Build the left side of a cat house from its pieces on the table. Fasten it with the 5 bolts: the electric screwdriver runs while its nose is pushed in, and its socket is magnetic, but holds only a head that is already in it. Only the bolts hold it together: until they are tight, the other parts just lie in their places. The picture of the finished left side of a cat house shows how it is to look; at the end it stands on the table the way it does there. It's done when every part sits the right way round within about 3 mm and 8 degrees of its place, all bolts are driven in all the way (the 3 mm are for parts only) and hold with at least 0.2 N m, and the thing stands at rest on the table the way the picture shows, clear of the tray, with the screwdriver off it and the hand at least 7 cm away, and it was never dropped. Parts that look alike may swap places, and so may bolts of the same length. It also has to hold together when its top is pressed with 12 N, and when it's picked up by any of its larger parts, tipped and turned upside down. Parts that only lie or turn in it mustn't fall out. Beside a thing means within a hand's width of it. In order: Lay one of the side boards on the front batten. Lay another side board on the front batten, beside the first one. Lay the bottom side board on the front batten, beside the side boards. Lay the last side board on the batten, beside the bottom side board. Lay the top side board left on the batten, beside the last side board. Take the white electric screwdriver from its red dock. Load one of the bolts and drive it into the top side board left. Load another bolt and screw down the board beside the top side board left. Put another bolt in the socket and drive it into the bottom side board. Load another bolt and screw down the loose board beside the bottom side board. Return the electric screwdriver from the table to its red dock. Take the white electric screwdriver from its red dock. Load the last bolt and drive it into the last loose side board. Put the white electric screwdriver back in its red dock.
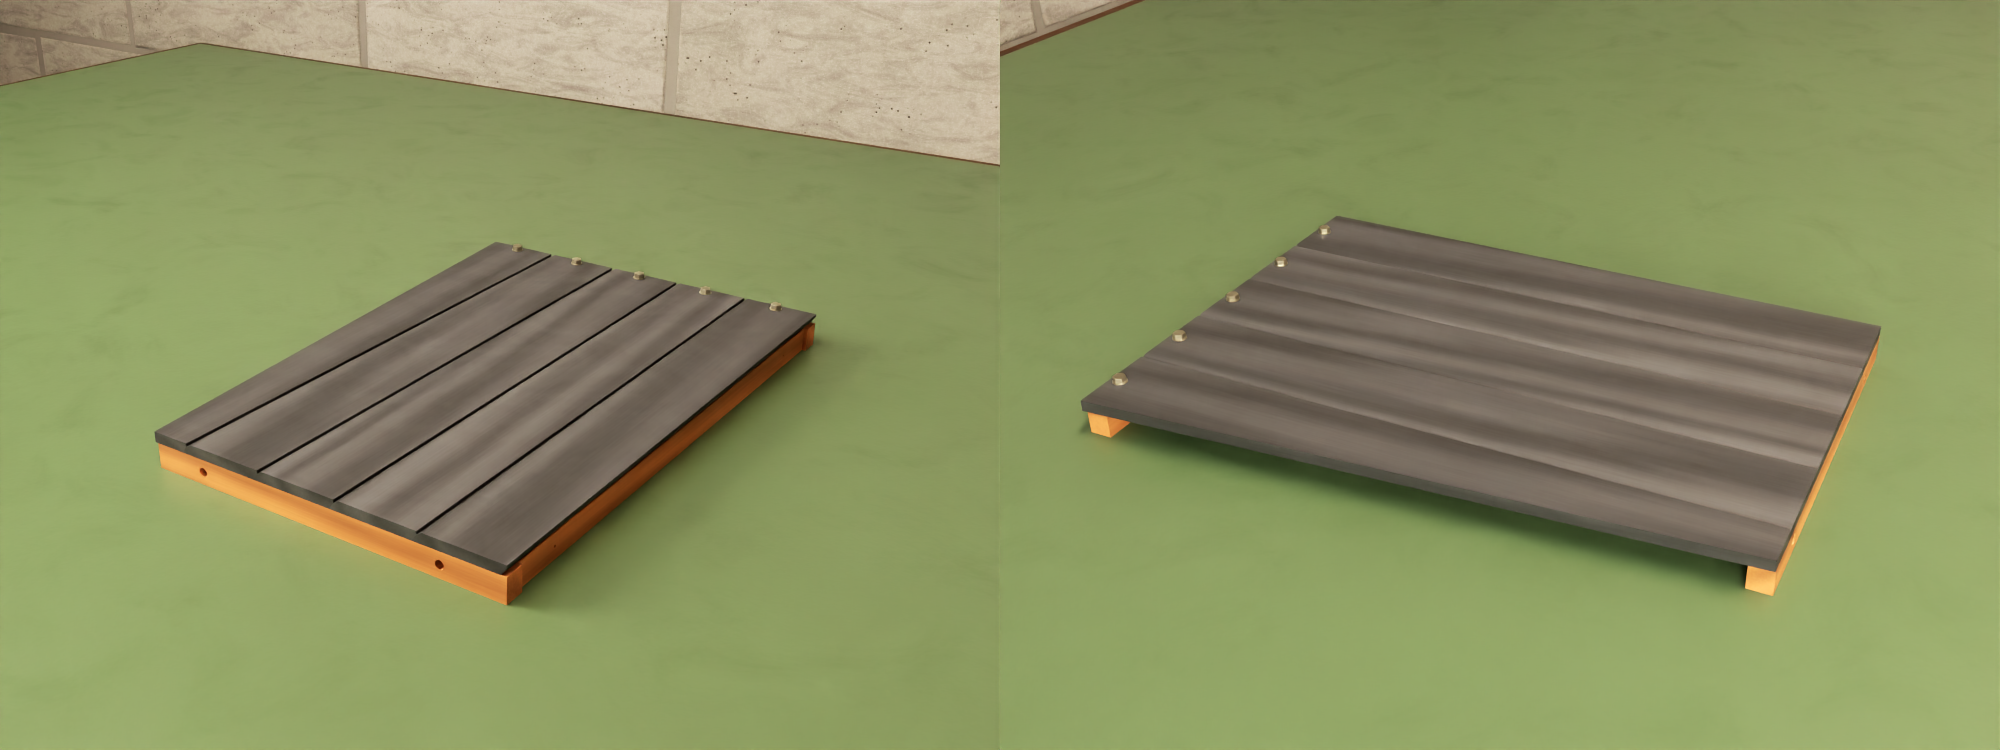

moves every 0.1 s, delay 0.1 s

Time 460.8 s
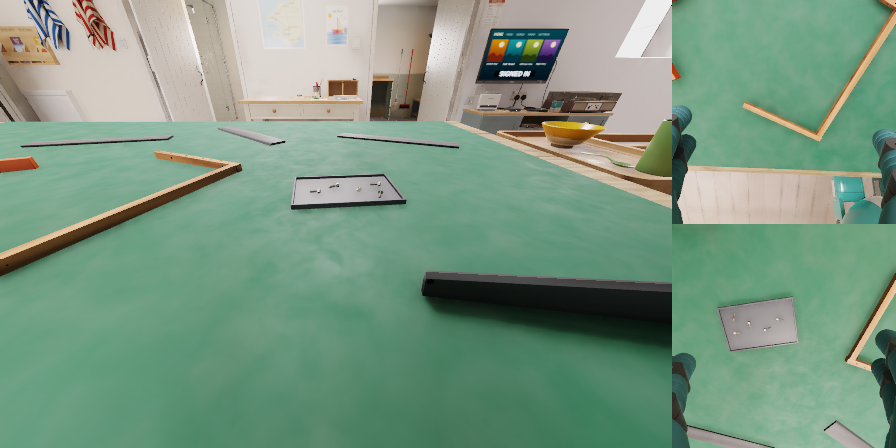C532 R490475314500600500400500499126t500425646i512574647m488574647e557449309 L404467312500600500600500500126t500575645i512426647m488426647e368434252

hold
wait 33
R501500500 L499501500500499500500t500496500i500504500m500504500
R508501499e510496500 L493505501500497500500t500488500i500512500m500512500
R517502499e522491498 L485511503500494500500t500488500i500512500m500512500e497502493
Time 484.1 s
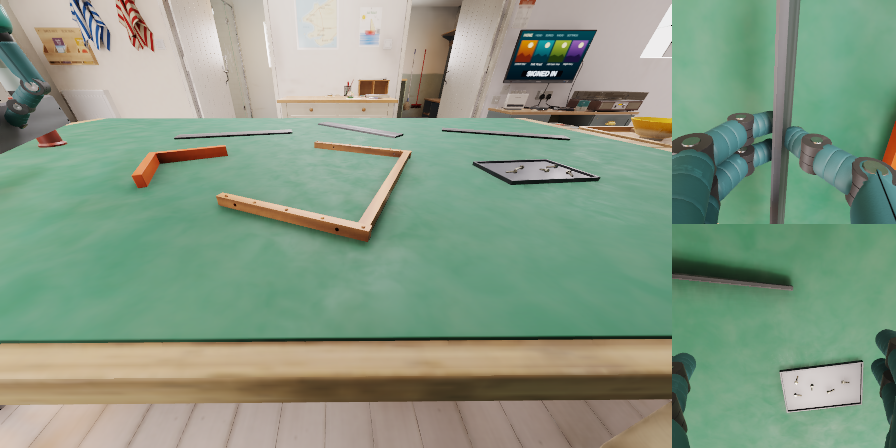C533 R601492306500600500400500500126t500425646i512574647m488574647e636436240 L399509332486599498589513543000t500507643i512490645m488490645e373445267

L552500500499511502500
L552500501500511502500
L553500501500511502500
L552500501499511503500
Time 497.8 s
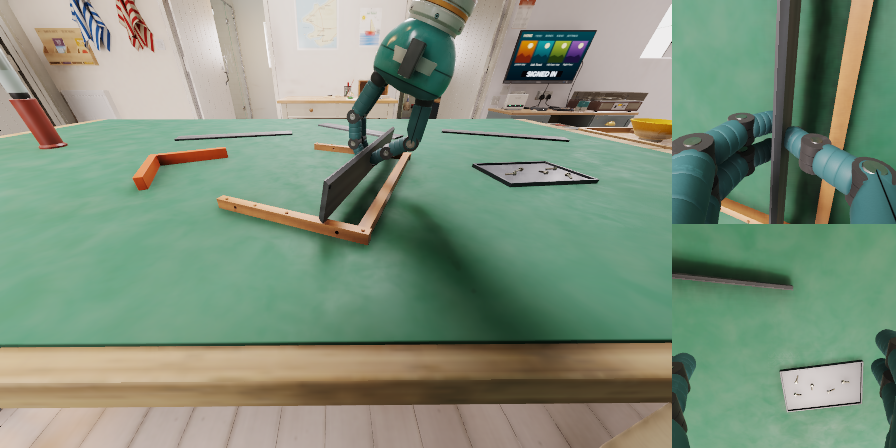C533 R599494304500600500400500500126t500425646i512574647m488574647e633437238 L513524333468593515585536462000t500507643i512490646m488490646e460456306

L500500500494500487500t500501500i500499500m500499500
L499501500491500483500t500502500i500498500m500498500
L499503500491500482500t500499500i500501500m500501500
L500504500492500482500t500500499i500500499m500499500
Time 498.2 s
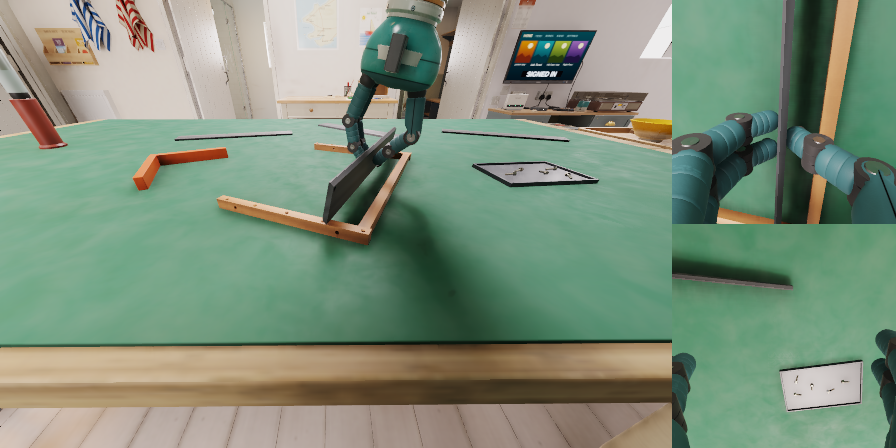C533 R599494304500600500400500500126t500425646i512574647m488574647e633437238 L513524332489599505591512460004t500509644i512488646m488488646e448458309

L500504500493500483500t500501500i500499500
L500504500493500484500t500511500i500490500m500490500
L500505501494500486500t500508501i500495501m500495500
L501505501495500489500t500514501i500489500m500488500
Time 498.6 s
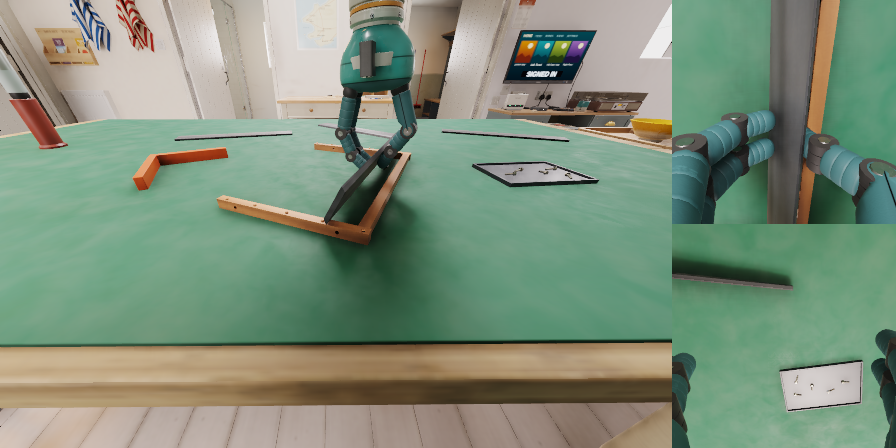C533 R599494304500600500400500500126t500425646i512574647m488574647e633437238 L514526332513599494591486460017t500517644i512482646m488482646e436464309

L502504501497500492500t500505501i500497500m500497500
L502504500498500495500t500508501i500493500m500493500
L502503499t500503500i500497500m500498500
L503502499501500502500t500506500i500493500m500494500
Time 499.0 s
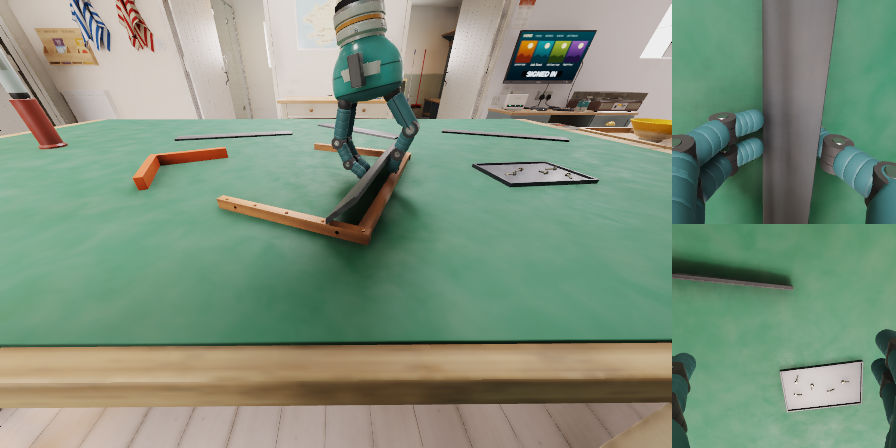C533 R599494304500600500400500500126t500425646i512574647m488574647e633437238 L515527332521597491589477460033t500526645i512476646m488476646e434468309

L503501499502500504500t500502500i500497500m500498500
L503501499502500505500t500504500i500495500m500495500
L502501498502500505500i500498500m500497500
L501501499502500504500t500504500i500496500m500496500
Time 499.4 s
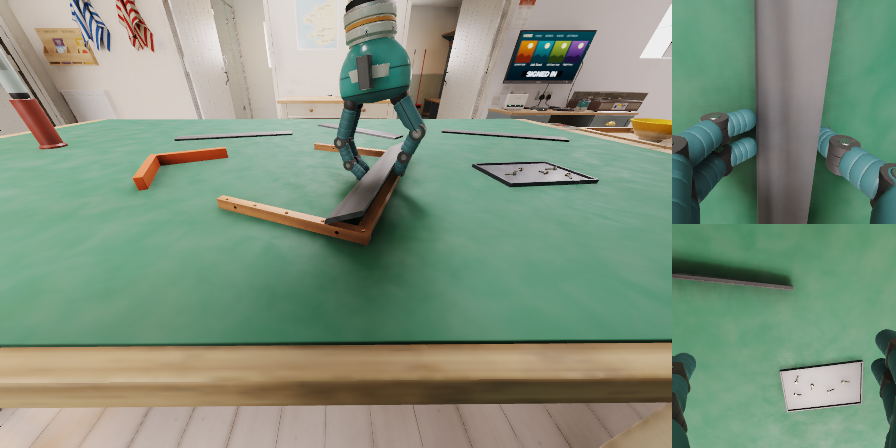C533 R599494304500600500400500500126t500425646i512574647m488574647e633437238 L516528332514599494590485460042t500530645i512471646m488471646e438466309

L502501499502500504500t500502500i500498500
L503501499501500504500t500503500i500497500m500497500
L503501499501500503500
L502501499501500503500t500503500i500497500m500497500
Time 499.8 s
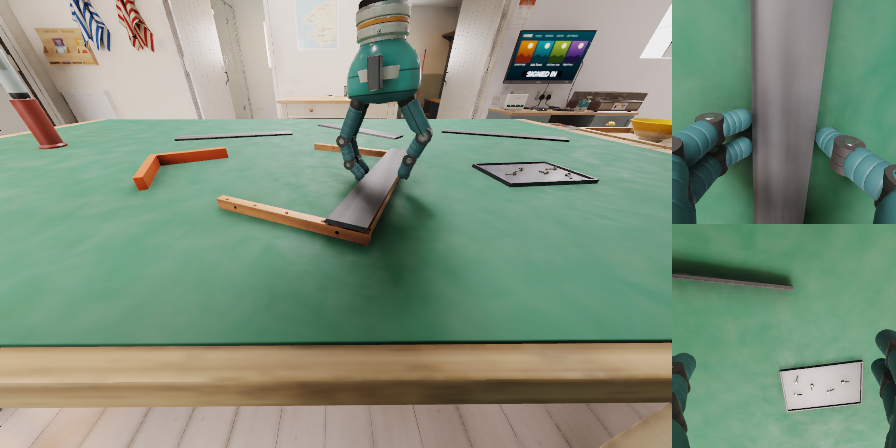C533 R599494304500600500400500500126t500425646i512574647m488574647e633437238 L517528331509600496591490460048t500533645i512468646m488468646e441465309

L502500499502500503500
L501500499
L501500499
hold
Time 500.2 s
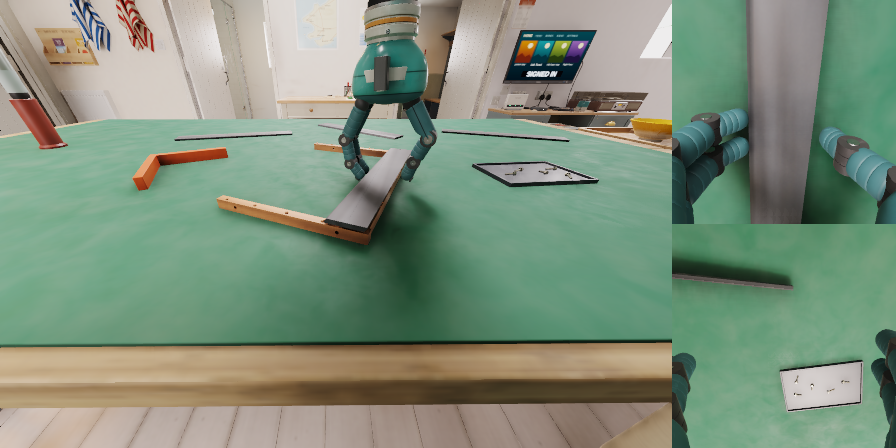C533 R599494304500600500400500500126t500425646i512574647m488574647e633437238 L517529331506600498591493459051t500535645i512466646m488466646e443464309

L502500499
L502500499
hold
hold
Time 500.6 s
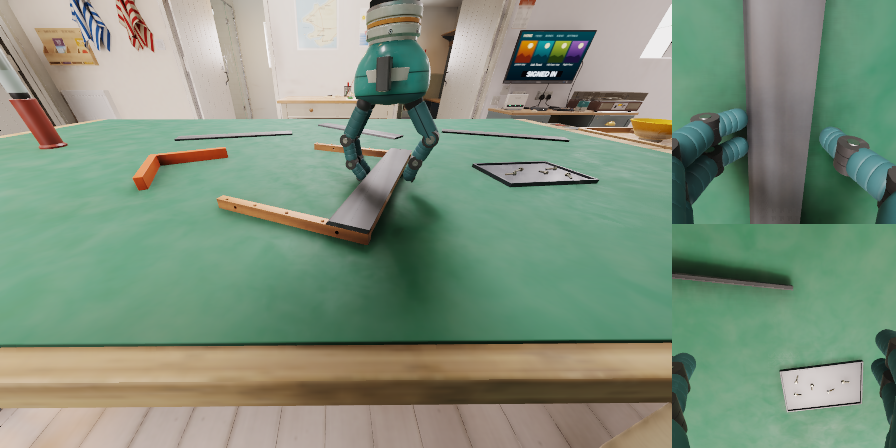C533 R599494304500600500400500500126t500425646i512574647m488574647e633437238 L518529331506600498591493459052t500535645i512466646m488466646e443464309

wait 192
R500497502
R498488507
R495473513500500499500
R492459517
R490453516
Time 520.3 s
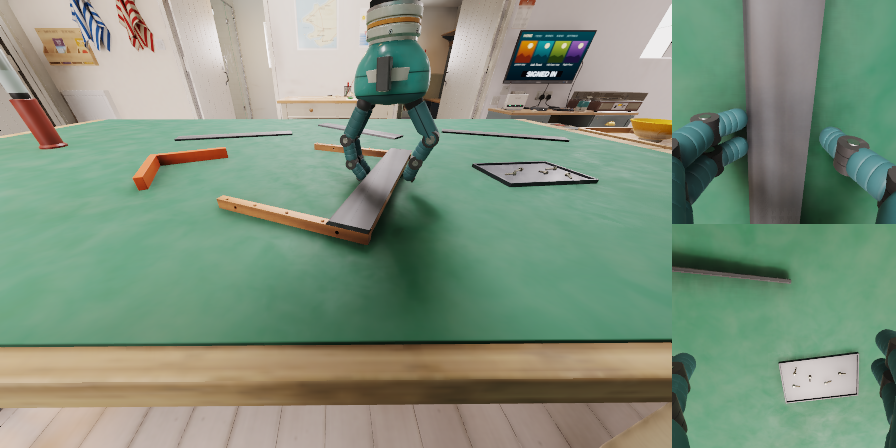C533 R597486308501600500400501501126t500425646i512574647m488574647e632439246 L518529331506600498591493459052t500535645i512466646m488466646e443464309

R491457511
R493469506500500501500
R497484503
hold
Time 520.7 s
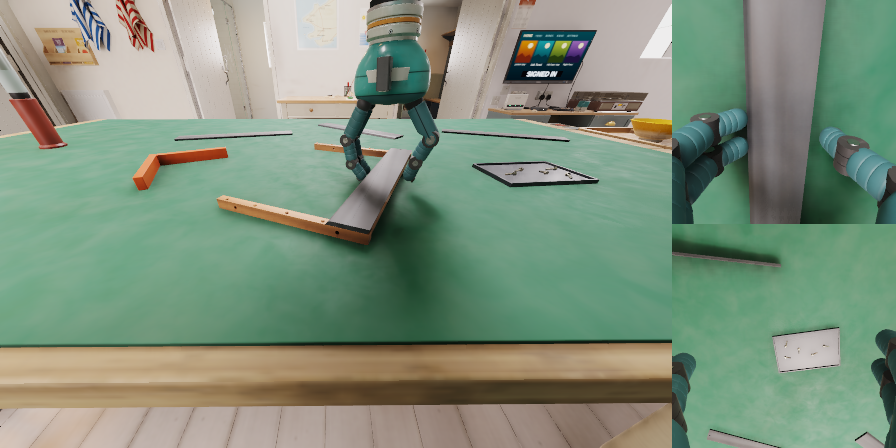C533 R594470313500600501400500501126t500425646i512574647m488574647e630440254 L518529331506600498591493459052t500535645i512466646m488466646e443464309

R500500500
hold
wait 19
L500498500
L498491501
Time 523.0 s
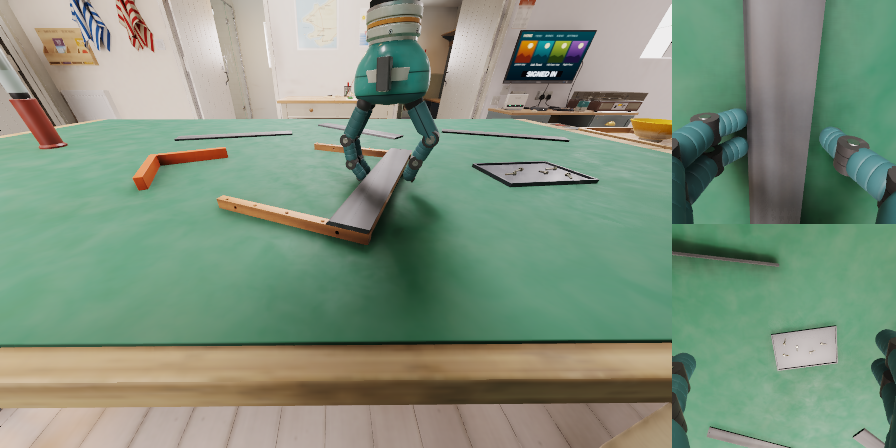C533 R594469313500600500400500501126t500425646i512574647m488574647e630440254 L518529331506600498591493459052t500535645i512466646m488466646e443464309

L496482502
L496473502e497481500
Re500503502 L497470501
L499475500
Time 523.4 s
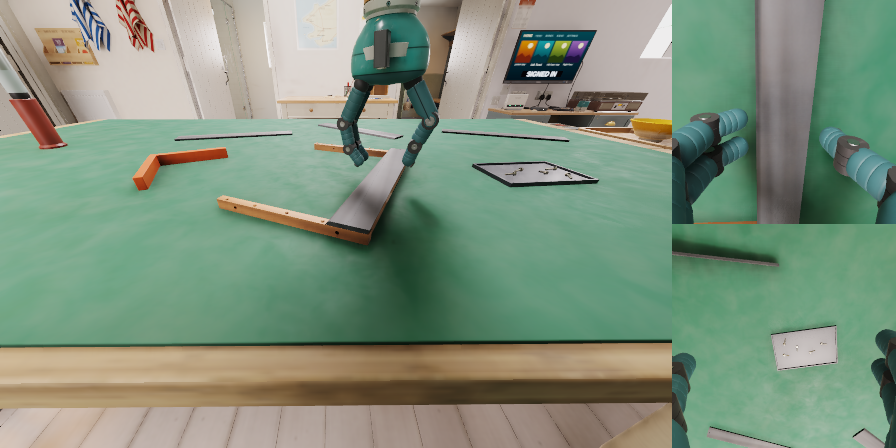C533 R594469313500600501400500501126t500425646i512574647m488574647e630440254 L516519331506600498591493459052t500535645i512466646m488466646e441458309

L499484500
L500491501
hold
hold
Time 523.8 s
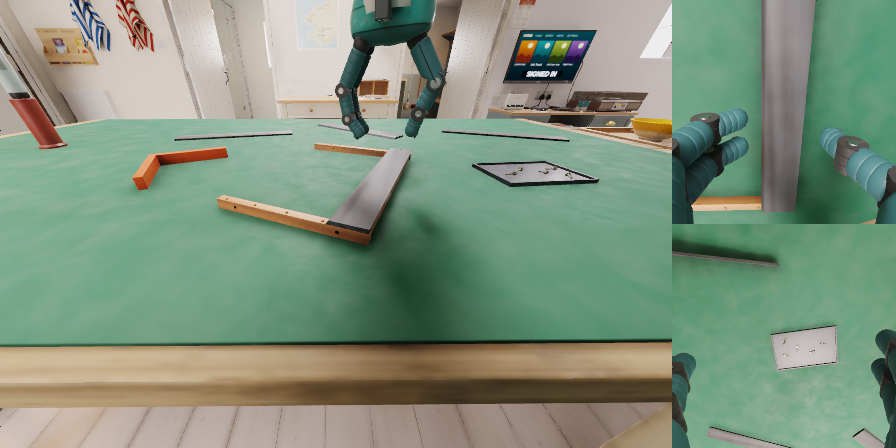C533 R594469313500600500400500501126t500425646i512574647m488574647e630441254 L516513331506600498591493459052t500535645i512466646m488466646e441455309

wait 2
B500501499
B503504494
B507509486
B512515476
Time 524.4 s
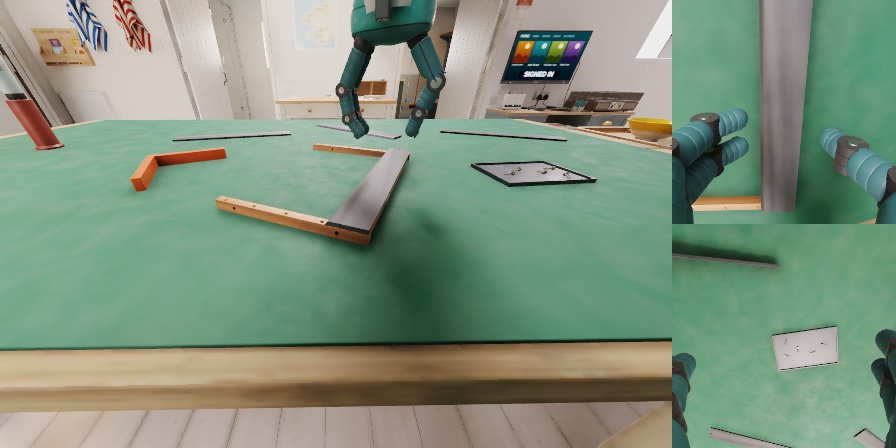C533 R594469312500600501400500502126t500425646i512574647m488574647e630441254 L517513332506600498591494458052t500535645i512466646m488466646e441455311

B516521467
B520526459
B523530454
B525532450
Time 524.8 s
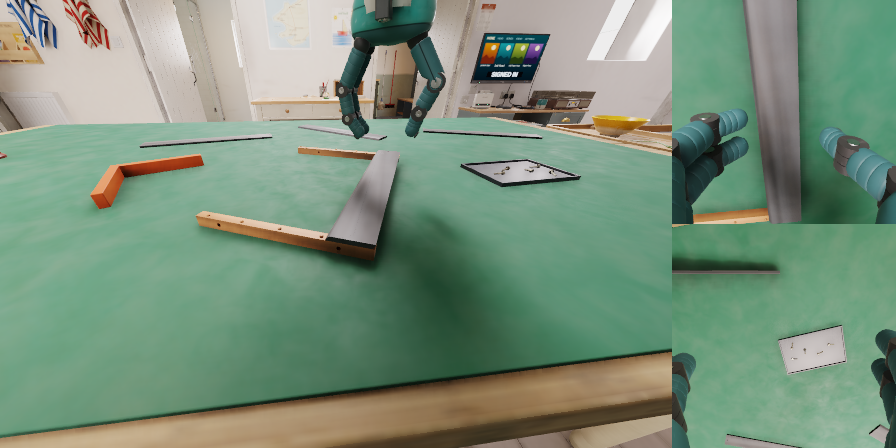C532 R597470314500600501400500503126t500425646i512574647m488574647e632441255 L520514335506600498590494457052t500535645i512466646m488466646e445456315

B526533447
B526533446
B526533448
B524531451
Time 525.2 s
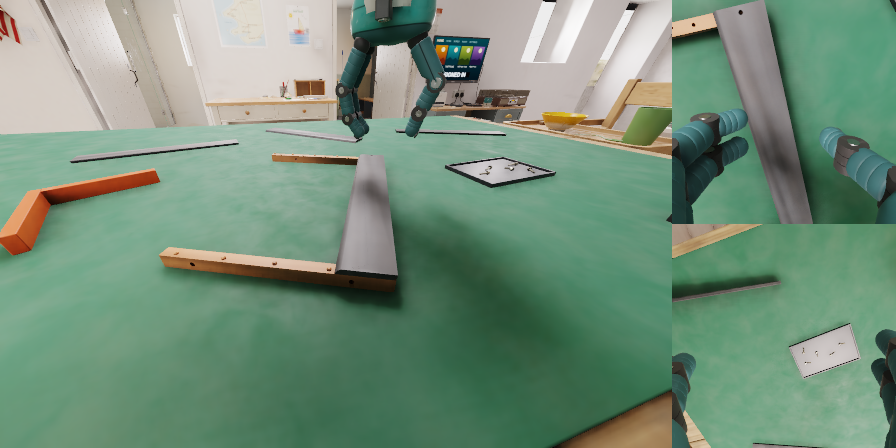C532 R594469308500600501400500504126t500425646i512574647m488574647e628440249 L517513330506600498590493456052t500535645i512466646m488466646e441455311

B522528456
B518523462
B514518471
B510513479
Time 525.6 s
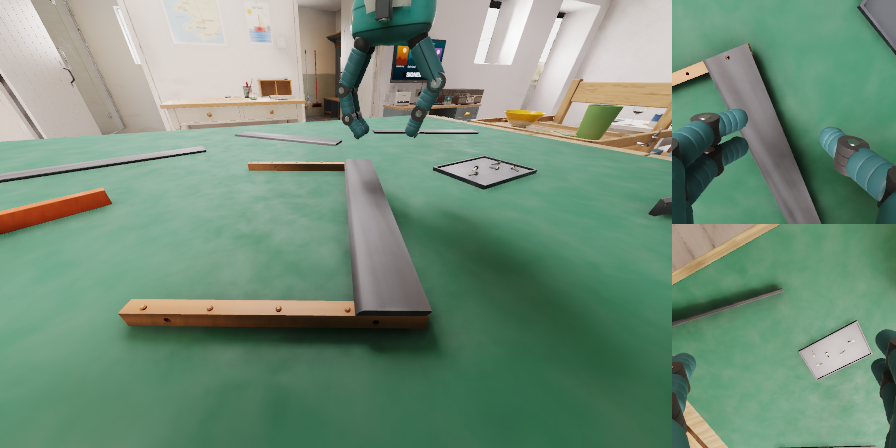C533 R594469313500600500400500502126t500425646i512574647m488574647e630440254 L517513332506600498591493458052t500535645i512466646m488466646e442455311

B505507489
hold
hold
hold
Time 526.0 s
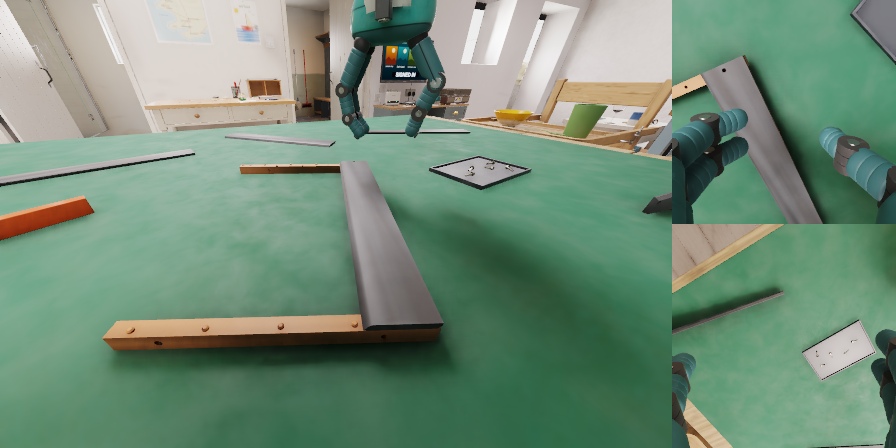C533 R596469313500600500400500499126t500425646i512574647m488574647e634440255 L518513331506600498592493461052t500535645i512466646m488466646e444455307

hold
hold
hold
hold
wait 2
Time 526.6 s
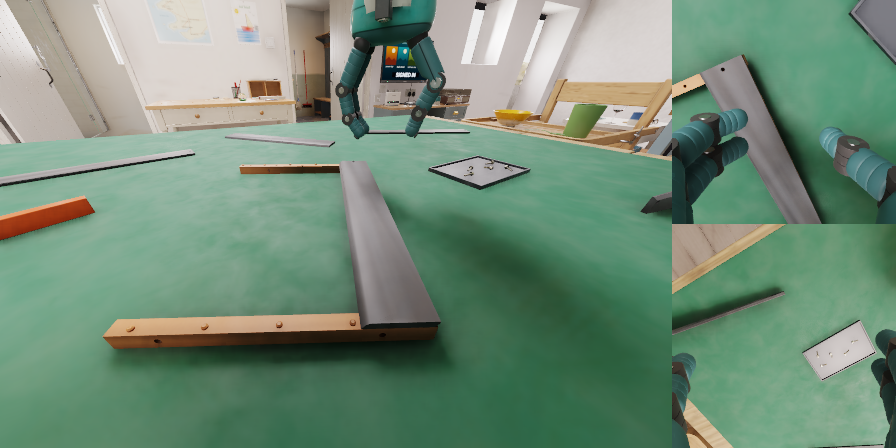C533 R596469313500600500400500499126t500425646i512574647m488574647e633440256 L518513331506600498592493461052t500535645i512466646m488466646e444455308

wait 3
Lt500499500i500501500m500501500
L494500501
L487500503500501500500t500494499i500505499m500505499
L476499505500503501500t500488498i500509499m500509499
L467498507501504501500t500483496i500513498m500513498
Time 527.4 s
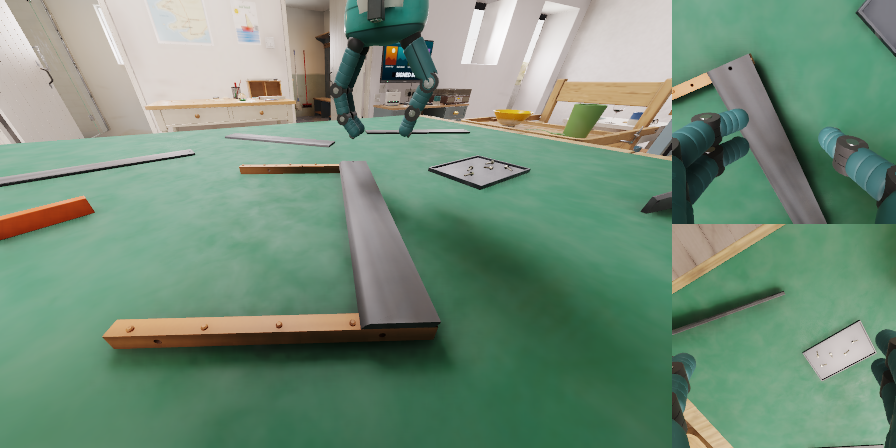C533 R596469313500600500400500499126t500425646i512574647m488574647e633440256 L514513332506600498591494460046t500532645i512469646m488469646e439454308

L459499508501505501500t500502501i500500501m500500501
L453501508500505501500
L450500507500505501500
L450499506500505501500
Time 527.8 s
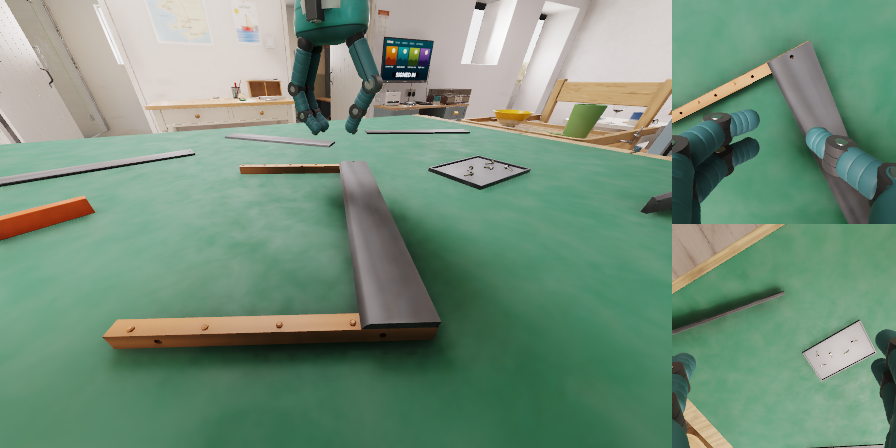C533 R596469313500600500400500499126t500425646i512574647m488574647e633440256 L495512335505600499588495453040t500529645i512472646m488472646e422454305

L451498506501506501500
L452498507501506501500
L452498508500505502500
L451499508500505502500
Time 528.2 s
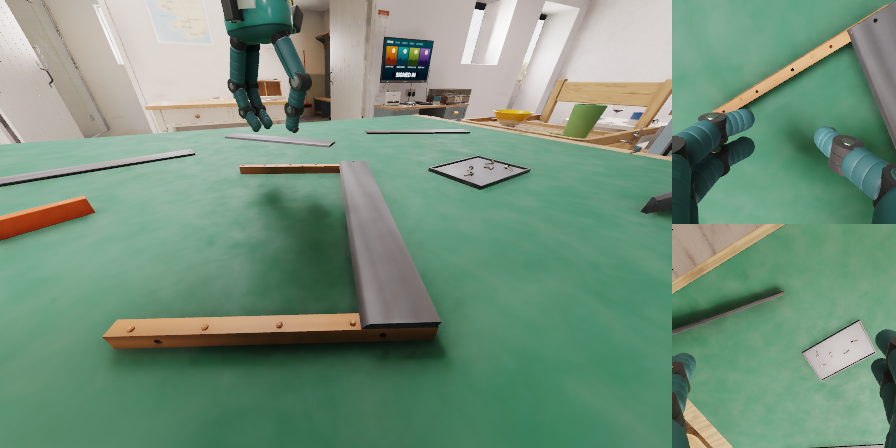C533 R596469313500600500400500499126t500425646i512574647m488574647e633440256 L474512338503600500584497446043t500531645i512471647m488471647e406454299

L451499509500505501500e471495483
L452499509501505501500
L451499509501505501500
L449499509501506502500
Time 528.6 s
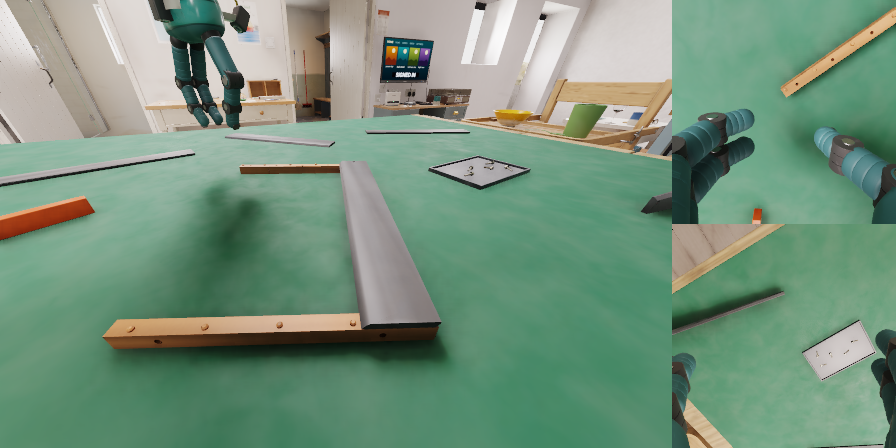C533 R596469313500600500400500499126t500425646i512574647m488574647e633440256 L453511342502600500580499439043t500531645i512471647m488470647e394452291

L449498510501506502500
L450497510500505501500
L450498509500505501500
L451499510501505501500
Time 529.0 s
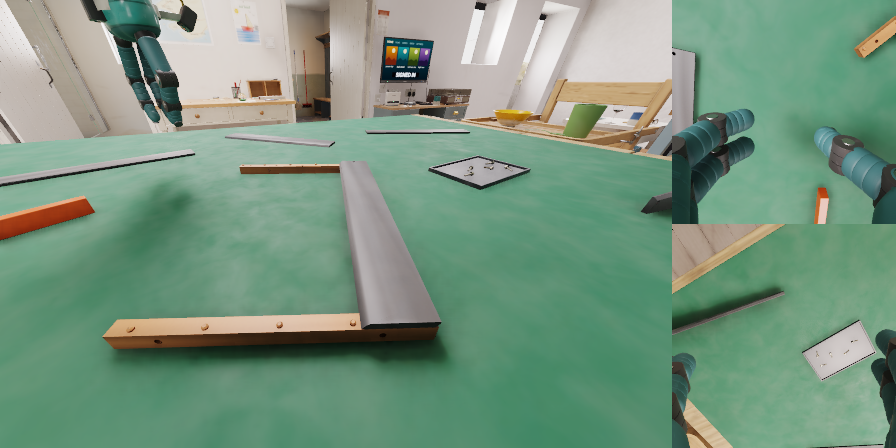C533 R596469313500600500400500499126t500425646i512574647m488574647e633440256 L431510346500600501574500433043t500531645i512471647m488470647e386452284

L451499510501505501500e488496487
L451498509501505502500
L451497508501506502500
L451498507501506501500
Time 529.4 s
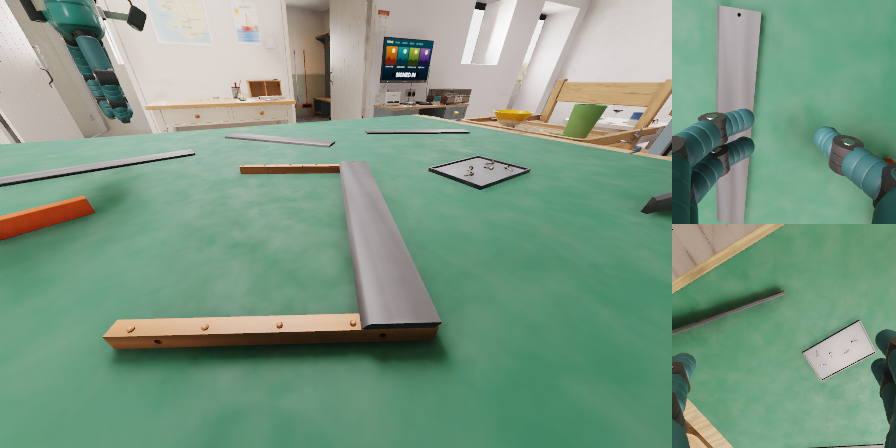C533 R596469313500600500400500499126t500425646i512574647m488574647e633440256 L409509350499600502569503427043t500531645i512471647m488470647e381451279

L456505507501505501500
L464517506501503501500
L479527505500502501500
L493532502500501501500
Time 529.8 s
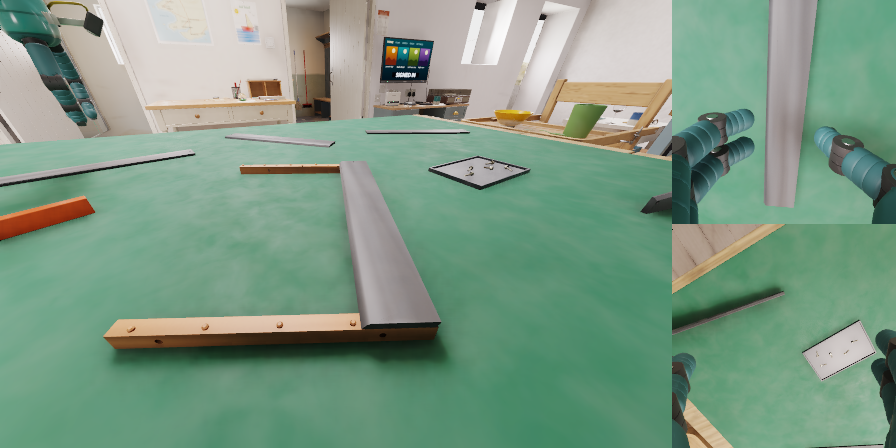C533 R596469313500600500400500499126t500425646i512574647m488574647e633440256 L391514353498600503564504423043t500531645i512471647m488470647e380454278

L500528500
L501520499
L500511499
hold
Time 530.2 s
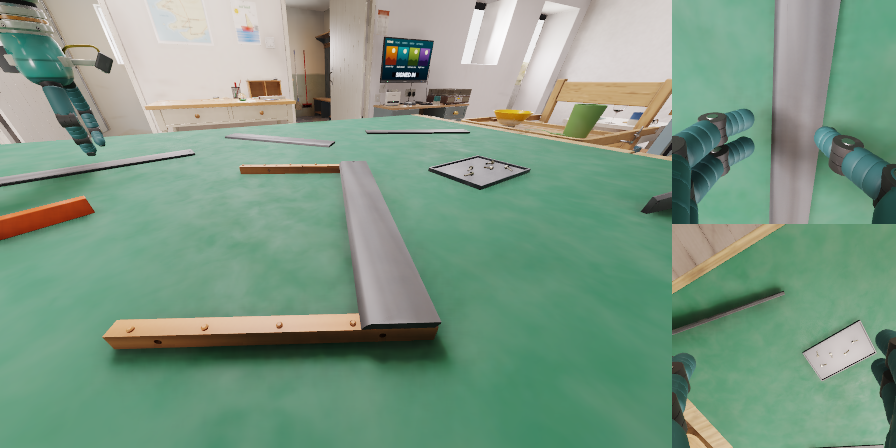C533 R596469313500600500400500499126t500425646i512574647m488574647e633440256 L391524353497600503563504423043t500531645i512471647m488470647e380457278

L500501500
hold
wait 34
L500502499
L499504499
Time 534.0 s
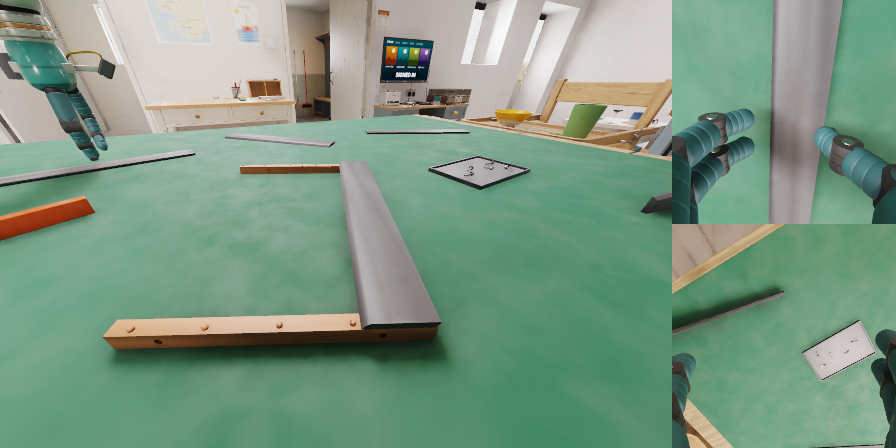C533 R596469313500600500400500499126t500425646i512574647m488574647e633440256 L391525353497600503563504423043t500531645i512471647m488470647e380458278

L499505499
L500505499
L500505499
L500504500
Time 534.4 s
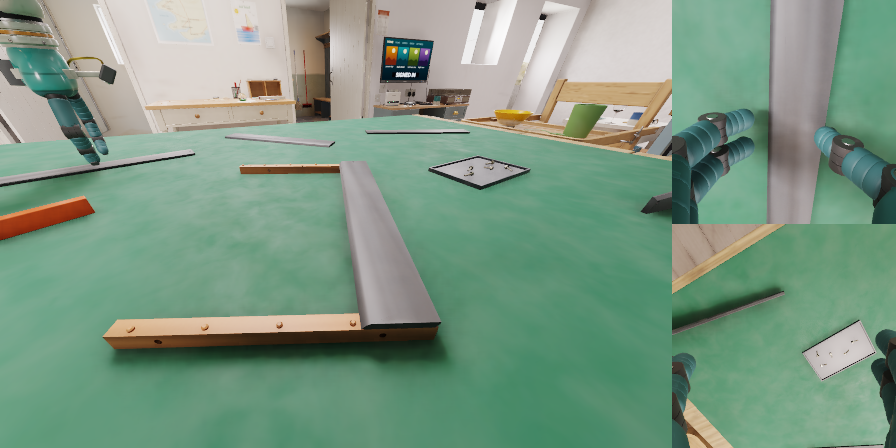C533 R596469313500600500400500499126t500425646i512574647m488574647e633440256 L391527352497600503563504423043t500531645i512471647m488470647e379458277

L500504500
L500505500
L500505500
L500505500
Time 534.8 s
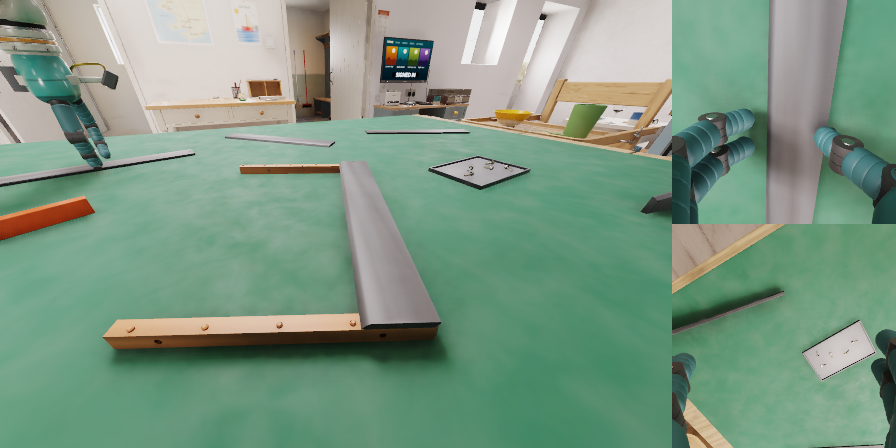C533 R596469313500600500400500499126t500425646i512574647m488574647e633440256 L391529352497600503563504423043t500531645i512471647m488470647e380459278

L500500500
hold
hold
hold
